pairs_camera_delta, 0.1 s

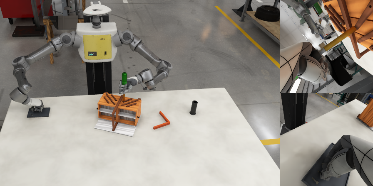R -743 127 1977, -19 67 72, 93 -10 34, 0, tips 19 45 122, 20 57 123, 7 47 75, -11 45 66. L -117 5 1742, -31 64 -70, 95 15 -27, 0, tips 23 -65 115, 22 -42 71, 5 -40 72, -11 -39 65. Base. Camera 1333, 5 -80 -60

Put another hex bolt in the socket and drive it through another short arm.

R: position x=+0 y=+1 z=+1 thumb thumb_x=-1 thumb_y=+2 thumb_z=-1 index index_x=+0 index_y=-1 index_z=+0 middle middle_x=+0 middle_y=+0 middle_z=+0 ring ring_x=+0 ring_y=+0 ring_z=+0 | L: position x=+0 y=-2 z=+0 rotation rx=+0.2 ry=+0.4 rz=-0.2 thumb thumb_x=+2 thumb_y=-6 thumb_z=-5 index index_x=+1 index_y=-7 index_z=-11 middle middle_x=+0 middle_y=-10 middle_z=-8 ring ring_x=-1 ring_y=-8 ring_z=-5 | base forward=+0 left=+0 turn_left=+0.0
